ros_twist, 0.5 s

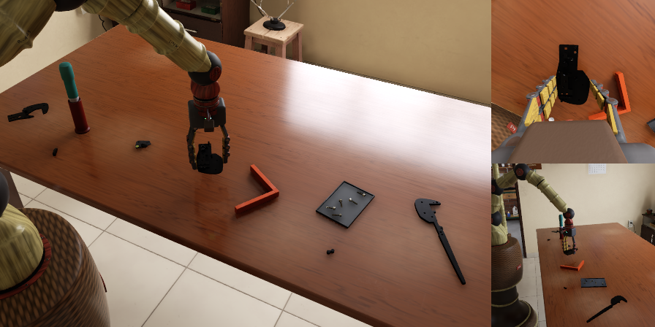R 580 128 71, -1 0 -100, 92 -38 -1, 72. Base. Camera 123 -770 901, 41 64 -65, 84 -54 0

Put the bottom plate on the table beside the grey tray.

twist: {linear: {x: 0.084, y: -0.041, z: 0.000}, angular: {x: 0.00, y: 0.00, z: -1.32}}
gripper: {position: 0.061}
cmd_vel: {linear: {x: 0.000, y: 0.000}, angular: {z: 0.000}}
